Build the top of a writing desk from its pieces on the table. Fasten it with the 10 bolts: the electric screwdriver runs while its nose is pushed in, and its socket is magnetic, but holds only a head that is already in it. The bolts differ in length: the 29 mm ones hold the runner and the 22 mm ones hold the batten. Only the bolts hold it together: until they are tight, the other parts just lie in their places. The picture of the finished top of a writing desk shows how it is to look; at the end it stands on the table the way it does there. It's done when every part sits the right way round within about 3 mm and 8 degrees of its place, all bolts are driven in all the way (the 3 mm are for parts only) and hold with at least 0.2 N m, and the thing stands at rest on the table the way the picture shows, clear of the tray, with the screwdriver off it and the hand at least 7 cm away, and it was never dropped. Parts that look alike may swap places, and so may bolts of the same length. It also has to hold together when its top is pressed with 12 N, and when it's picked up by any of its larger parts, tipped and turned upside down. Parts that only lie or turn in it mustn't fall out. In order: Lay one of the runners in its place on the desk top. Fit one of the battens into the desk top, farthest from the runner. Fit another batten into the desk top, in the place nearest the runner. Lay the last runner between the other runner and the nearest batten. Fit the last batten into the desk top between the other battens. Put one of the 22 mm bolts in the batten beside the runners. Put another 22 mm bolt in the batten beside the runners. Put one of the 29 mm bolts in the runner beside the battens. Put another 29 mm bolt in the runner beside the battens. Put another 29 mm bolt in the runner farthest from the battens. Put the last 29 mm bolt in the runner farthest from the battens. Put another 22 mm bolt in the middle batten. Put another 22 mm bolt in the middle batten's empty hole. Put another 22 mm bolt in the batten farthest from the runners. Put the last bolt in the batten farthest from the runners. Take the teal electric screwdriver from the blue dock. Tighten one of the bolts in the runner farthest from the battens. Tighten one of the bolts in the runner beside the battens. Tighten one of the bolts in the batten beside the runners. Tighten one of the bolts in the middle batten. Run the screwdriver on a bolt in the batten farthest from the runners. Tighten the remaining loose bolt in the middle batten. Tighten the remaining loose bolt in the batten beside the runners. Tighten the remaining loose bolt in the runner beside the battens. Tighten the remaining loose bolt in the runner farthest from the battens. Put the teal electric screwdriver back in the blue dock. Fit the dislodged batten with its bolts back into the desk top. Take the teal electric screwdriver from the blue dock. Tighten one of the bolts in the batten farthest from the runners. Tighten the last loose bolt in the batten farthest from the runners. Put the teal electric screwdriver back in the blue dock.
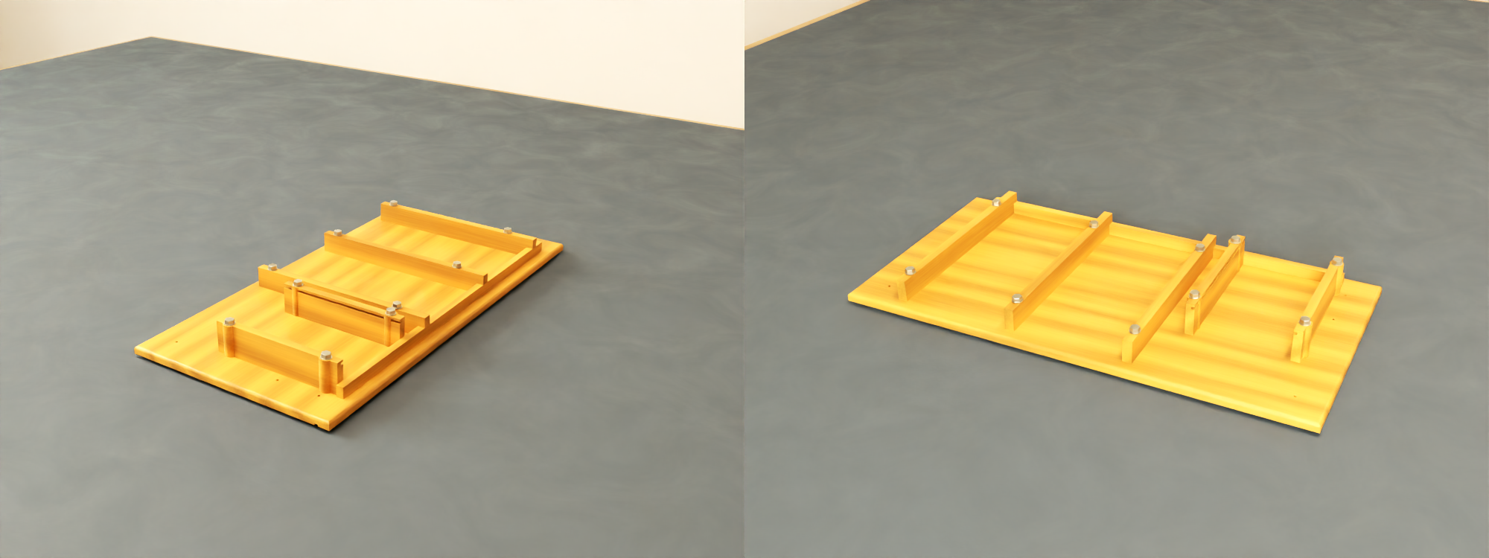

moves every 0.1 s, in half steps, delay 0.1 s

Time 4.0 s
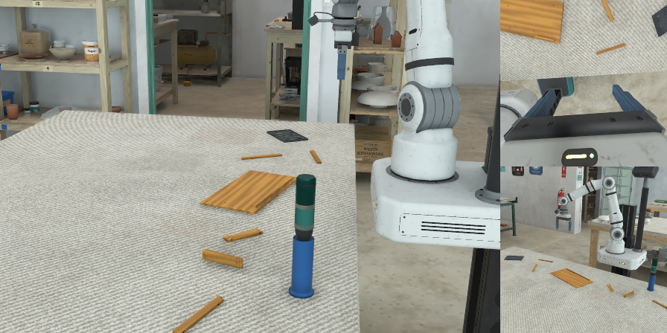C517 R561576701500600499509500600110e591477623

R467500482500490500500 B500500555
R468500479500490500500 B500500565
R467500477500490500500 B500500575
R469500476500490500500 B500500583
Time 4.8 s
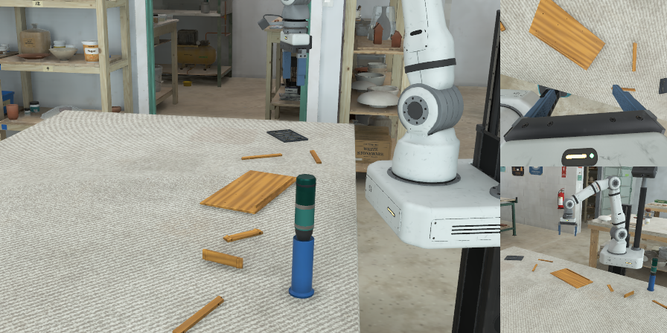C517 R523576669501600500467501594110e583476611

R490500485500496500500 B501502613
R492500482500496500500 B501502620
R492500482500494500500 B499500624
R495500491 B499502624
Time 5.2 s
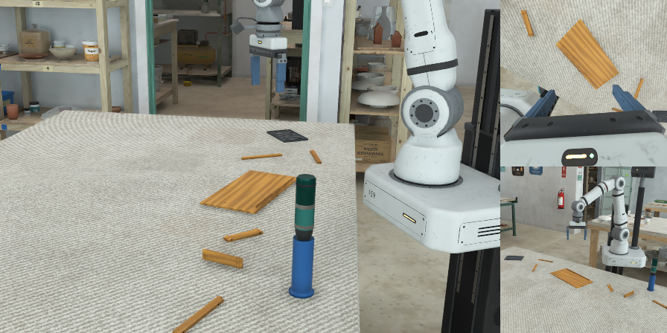C517 R509576645501600500446500584110e580476605

R499500489 B501506620
R498500485 B497502617
R504500516 B497502618
R506498515498502501500 B500509606
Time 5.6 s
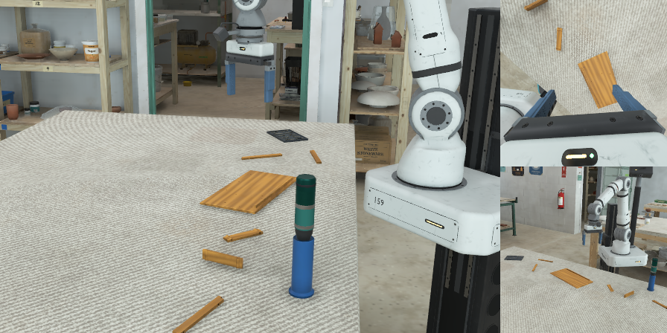C517 R499576612501600500422501563110e580476593

R506498494501504502500 B499506604
R503500526498506501500 B498504602
R500500532 B501510590
R504500503502506499500 B499508582
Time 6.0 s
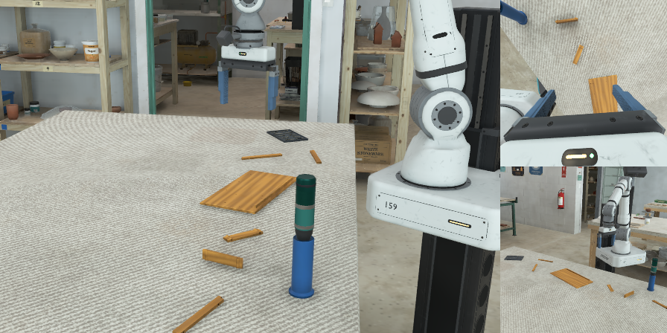C517 R499576589501600499411501546110e582476588

R496500530500508500500 B498505578
R491502542500506500500 B500509570
R501500511503506501500 B499510563
R497500520500506500500 B496507556
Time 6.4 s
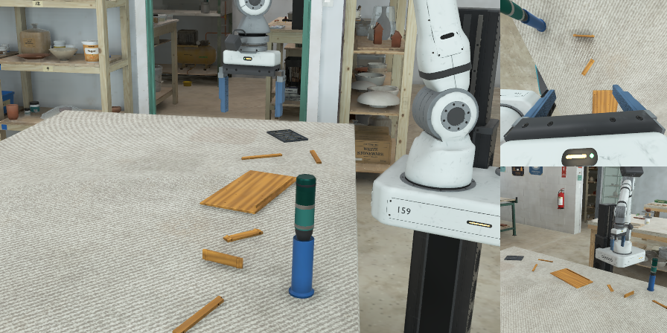C517 R502576570501600500405501532110e584476582

R489500538497506499500 B496509552
R497500520500506500500 B497510544
R499500514501506502500 B496509540
R492500527500506500500 B497510531
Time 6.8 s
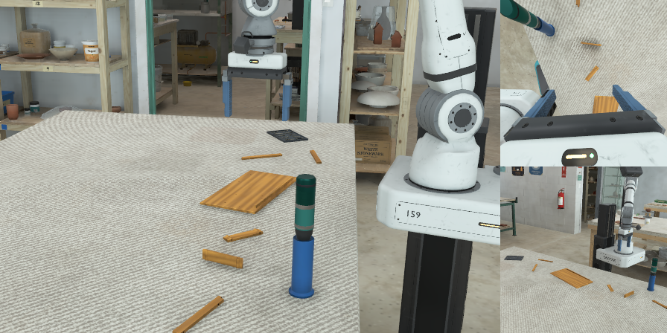C517 R504576562500600500403500526110e585476580

R492498527500506500500 B497510522
R495500523500508500500
R491500530500508500500
R494500526500506500500
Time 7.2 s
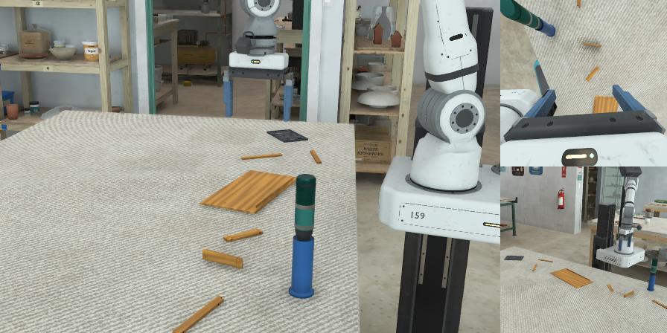C517 R504576563500600500404500527110e585476580

R496500514
R497500506502502499500
R497500506
R500500504500502500500
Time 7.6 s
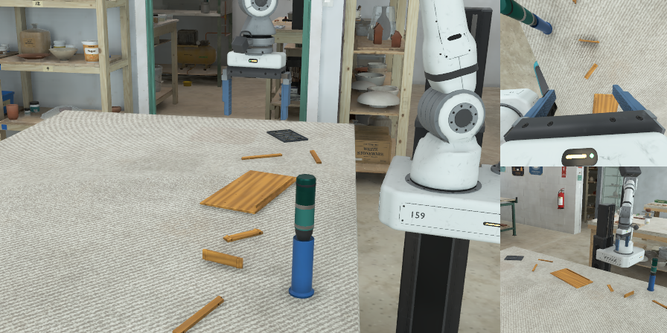C517 R503576567501600500404501529110e585476581

R499500503
hold
hold
B500500500
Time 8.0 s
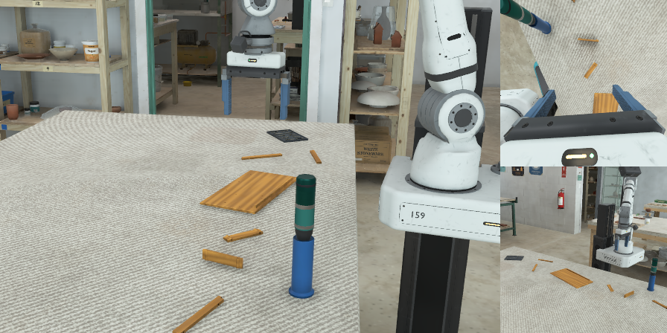C517 R503576567501600500405501530110e585476581

hold
hold
hold
hold
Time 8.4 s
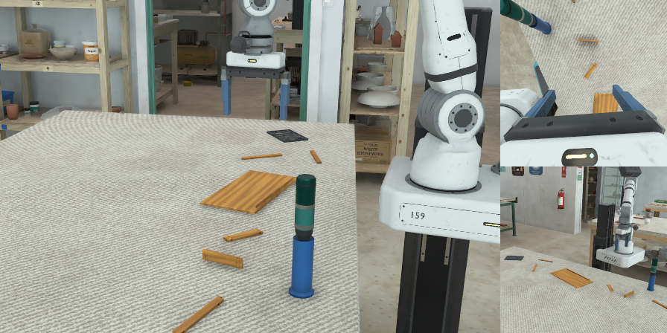C517 R503576567501600500405501530110e584476581

hold
hold
hold
R499502498500498500460
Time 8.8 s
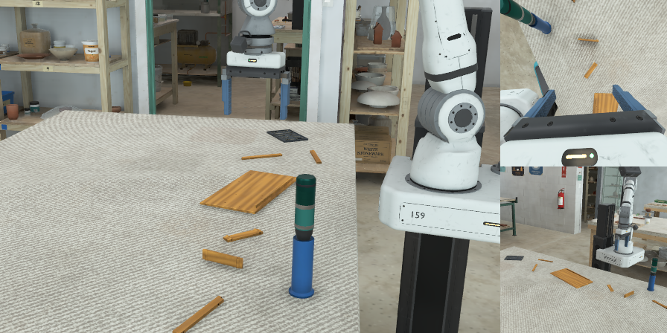C517 R503576567501600500405501530110e585476581

R499510494496494497460
R497522486492486498460
R492540477486476496460
R491556468482466492460
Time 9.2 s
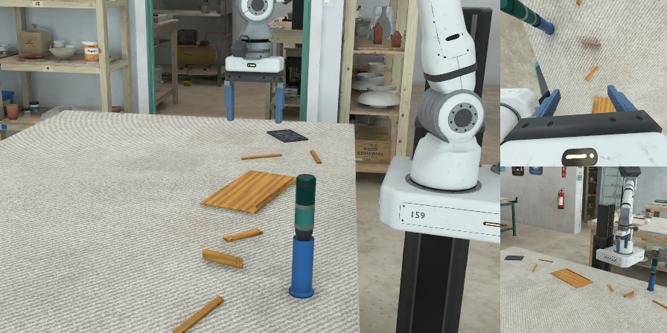C517 R503580565502600497403503523087e583477581

R489570460476458490460
R487580457472452490467
R489584456471450489500
R488584458471448489500
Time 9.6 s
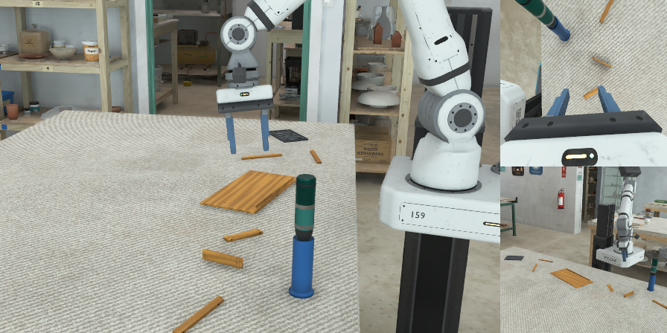C517 R501595557513597481401511490051e569481579

R487584459471448489500
R488584461471448489500
R488582458471450489500
R488580458471450489500
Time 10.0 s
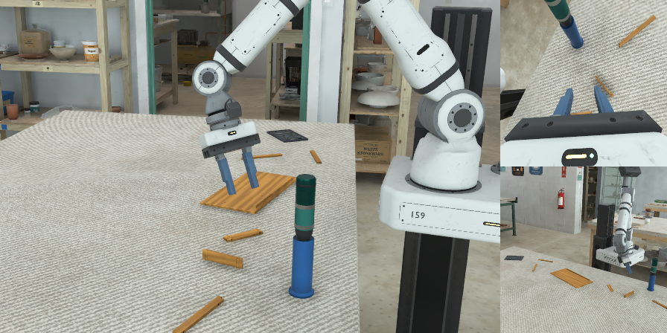C517 R498615548534589469417513447040e543497575

R488580461471448489500
R485580465472450490500
R490572469475456491500
R494558473479464491500
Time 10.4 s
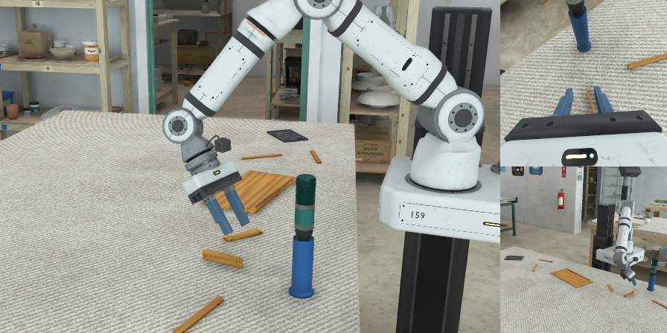C517 R495630541551580468439507421040e529512571

R497540481485474494500
R497526490490484499500
R498510497495492498500
hold
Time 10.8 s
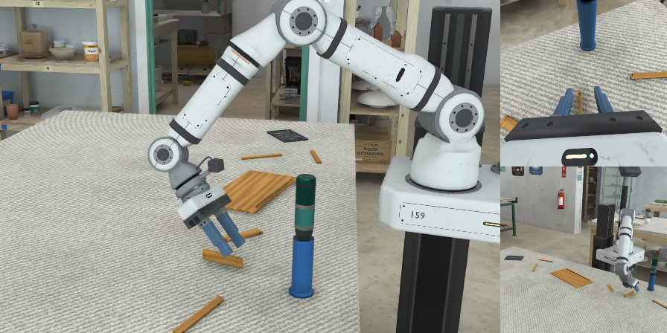C517 R494638538560574470454500411040e521526568

hold
hold
hold
hold
R500500500
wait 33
R500500500501502502484
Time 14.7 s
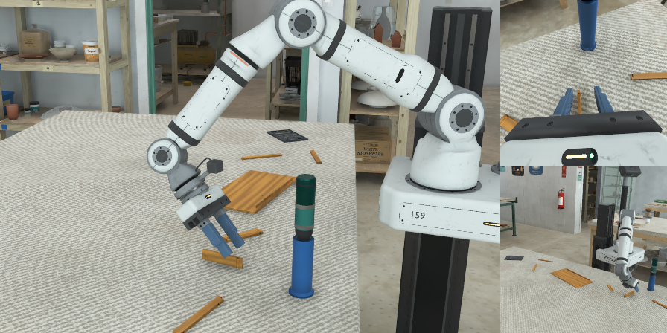C517 R494638538560574470454500411040e521526568

R500500500504506500500
R498500501511512499500
R497502502520522498500
R499502503529530498500
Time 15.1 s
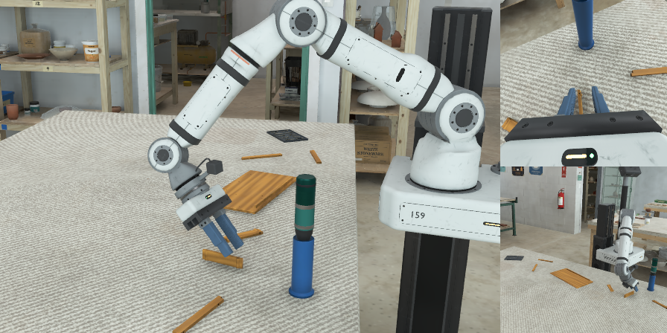C517 R494638538557576470446507416024e522525567

R500502504537540496500
R498500505543548495500
R497500506543550495500
R496500505543550495500
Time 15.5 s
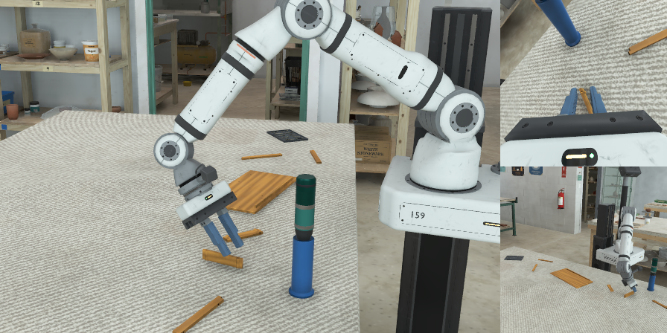C517 R494638538552582475426528439024e524522567

R496500505542552497500
R496500505540554498500
R496500505538556499500
R496502505537558500500
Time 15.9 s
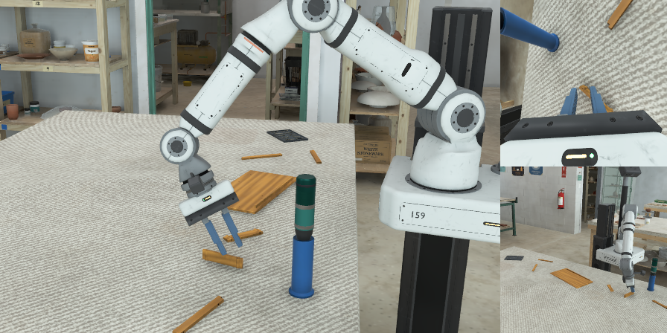C517 R493638539545587481411542482024e526518565

R496500505536558503500
R496500505534558504500
R496502505531558503500
R494502506530560504500
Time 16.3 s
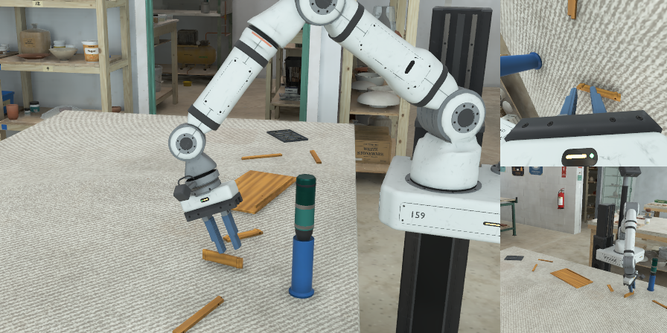C517 R492638539536593488415538537024e530514564

R495502507529562507500
R497502506527562508500
R496502505523562508500
R496502505521562509500
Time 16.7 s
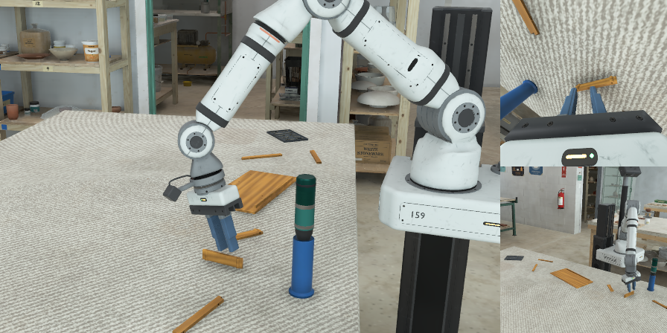C517 R490639540527596492436524573024e532512563

R496502505521564509500
R496502505519564510500
R496502505516566512500
R496502505512566514500
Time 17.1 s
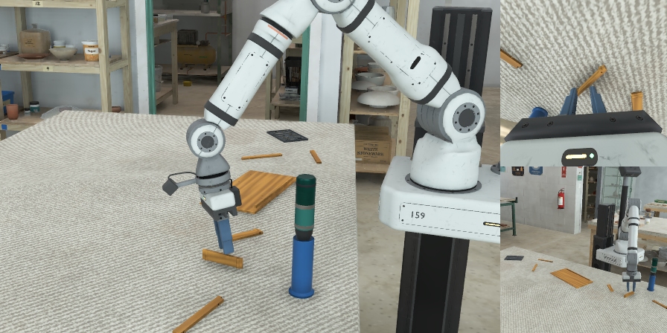C517 R488640541516599496481507598024e535508562

R495500503510566513500
R495498503509564511500
R496500505507558512500
R496500505506550510500
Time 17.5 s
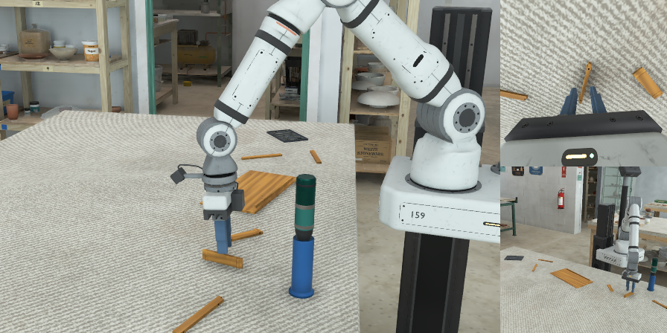C517 R487640541506600497522501597024e537506562

R498500501504538507500
R498500501503526505500
R500500500502514503500
hold
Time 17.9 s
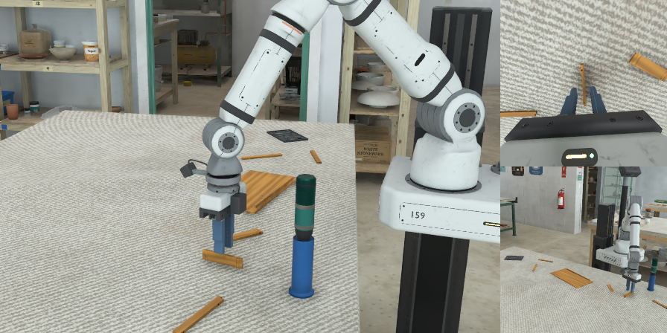C517 R485640542500600499546501589024e538505561

hold
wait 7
R498504501
R498508501
R497516502
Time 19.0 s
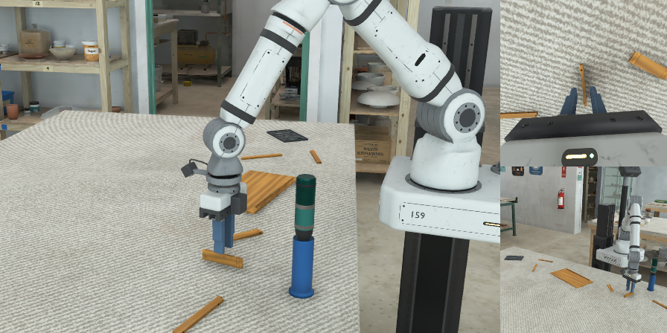C517 R485641542500600499547501589024e538505561

R497524504500498500500
R497526504
R497520502
R496512500
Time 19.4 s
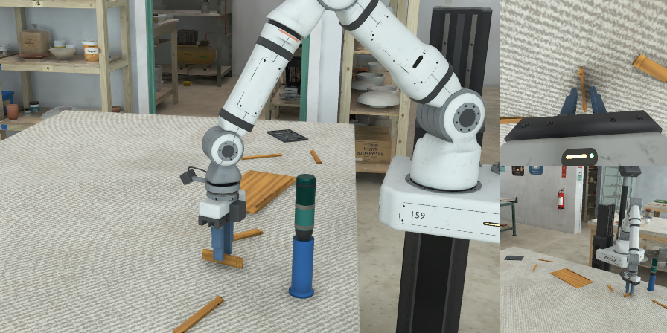C517 R485645542500600499546500589024e536508561

R498506501
hold
R500500500
R500500500500500500476
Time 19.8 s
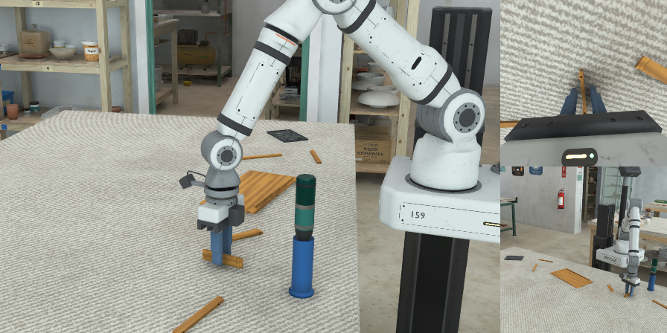C517 R484647543500600499546501589024e535509560

hold
hold
hold
hold
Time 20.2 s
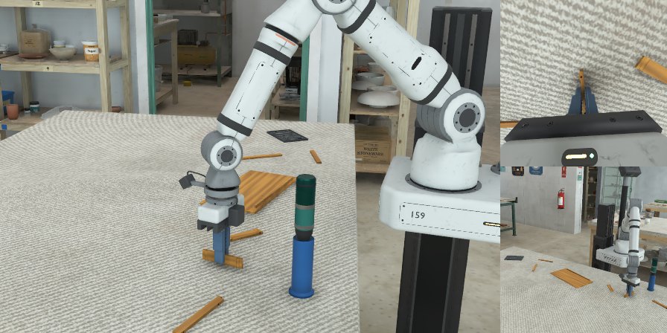C517 R484647543500600499546501589005e535509560

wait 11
R500498500
R500492500
R501484502
R502478508
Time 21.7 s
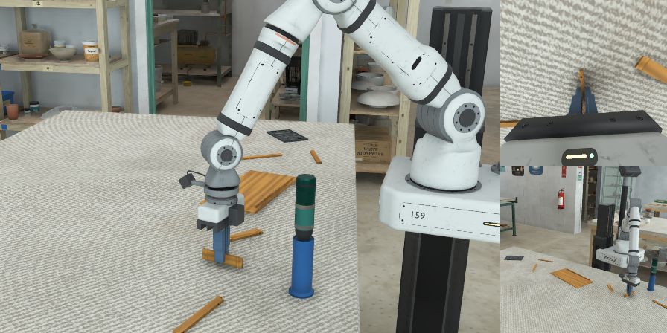C517 R484646543500600499546501589004e535509560

R503474521
R503472539
R506472561
R507476578500498500500
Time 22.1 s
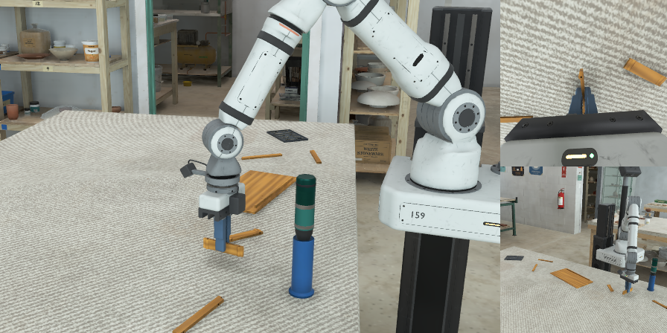C517 R485641547500600499546501589004e537505564

R507484592
R508490594502498499500
R510496593502498499500
R509500595
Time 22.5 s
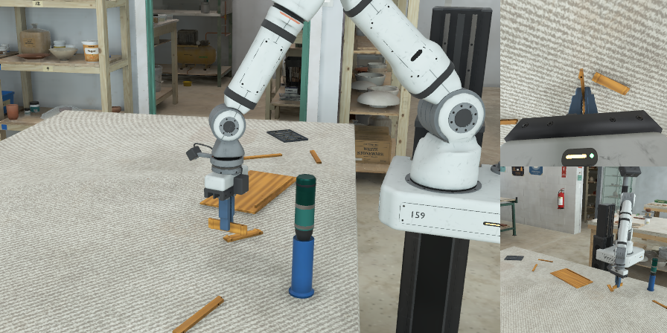C517 R487637568500600499544501590004e540500577

R509502598500498500500
R507502599
R506502597502498499500
R508502596503498501500
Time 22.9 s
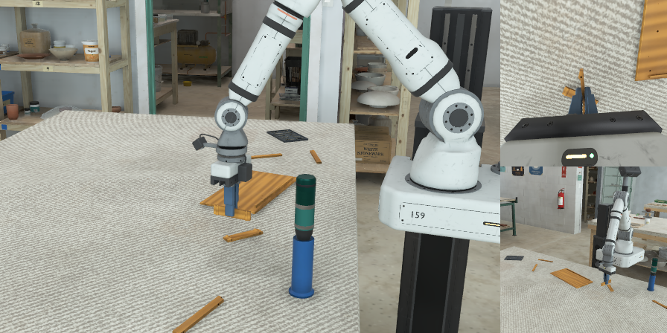C517 R489638588500600499543501590004e540499589

R509502595
R511502594500498500500
R509504591
R509508582502498499500
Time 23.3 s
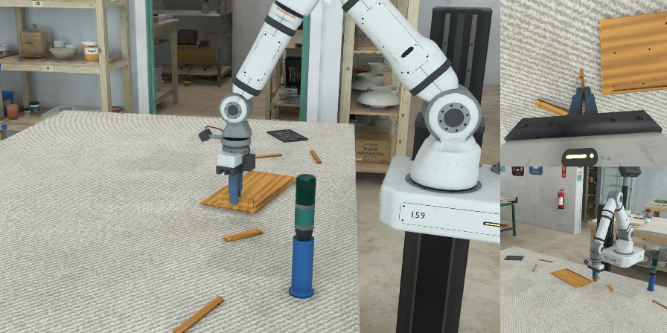C517 R491638609500600499542501591004e541500601

R507506567
R504502548
R501500531500498500500
R502502515
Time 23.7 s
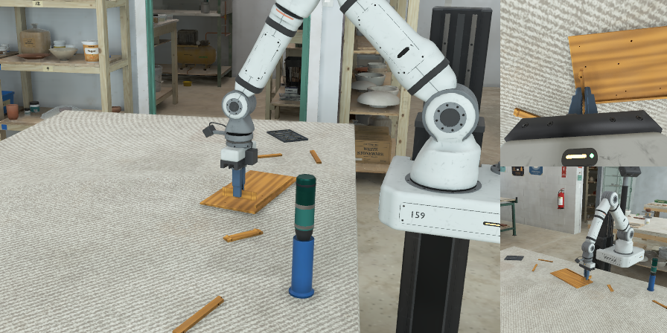C517 R492639622500600499541500591004e542502607

hold
hold
hold
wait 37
R497506499
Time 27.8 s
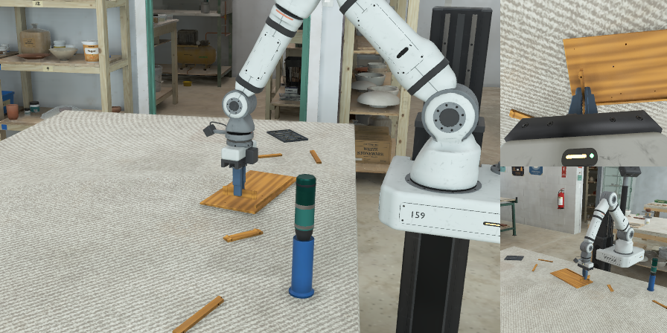C517 R492640623500600499540500591004e541502607

R496512500501500502500
R494518501
R496516500
R497512499
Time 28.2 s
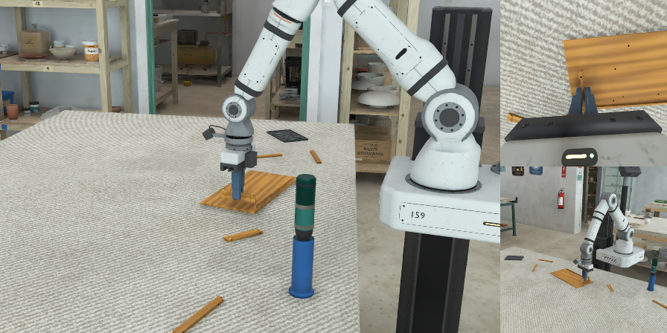C517 R491643623500600500540500591004e539504608

R499508498
R500506500
R500504500
R500502500
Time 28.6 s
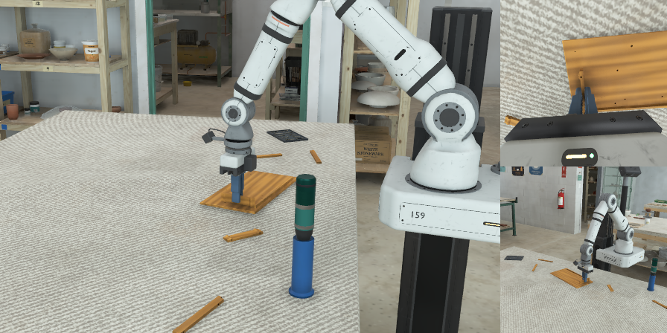C517 R491644623500600500540500591004e538505608

R502502499
R502502499
R500502500
R500500500500502500500
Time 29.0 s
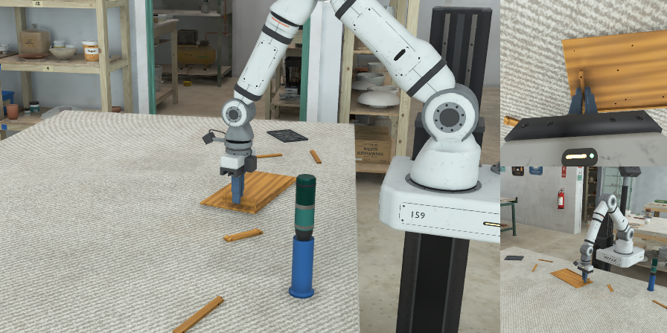C517 R491645623500600500540500591004e538505608

R500500500
hold
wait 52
R500500500500500500515
R500500500500500500508
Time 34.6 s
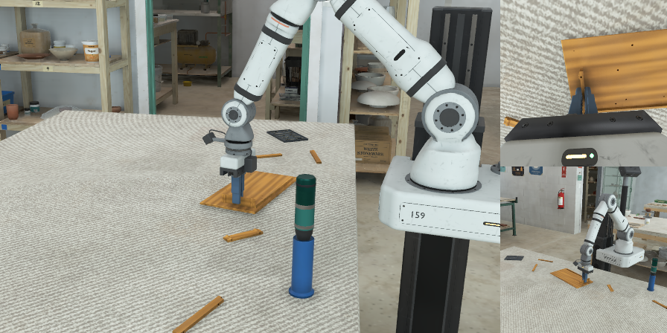C517 R491645623500600500541500591004e538505608

hold
hold
R500498500
R499492498
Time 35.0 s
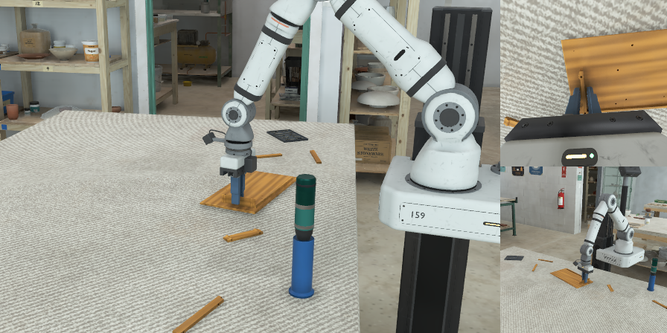C517 R491645623500600500541500591012e538505608

R501486497
R500482500
R501480502
R499478503
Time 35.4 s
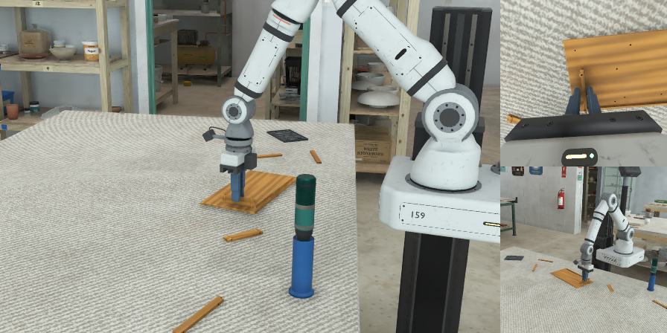C517 R491642623500600500541500591012e540503607

R499480503
R500484500
R501486497500498500500
R499484487500496500500
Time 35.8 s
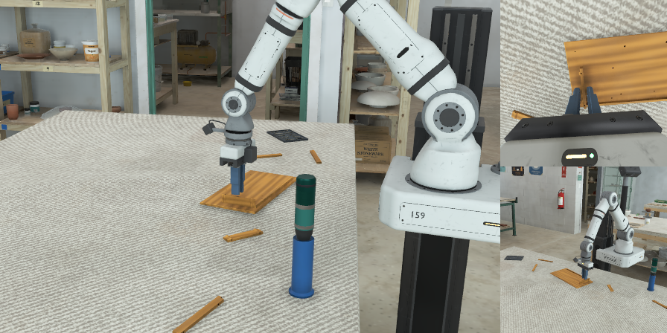C517 R491638623500600500541500591012e542501607

R499480473500492500528
R496480452500484500500
R496484431500478500500
R491488409500474500500
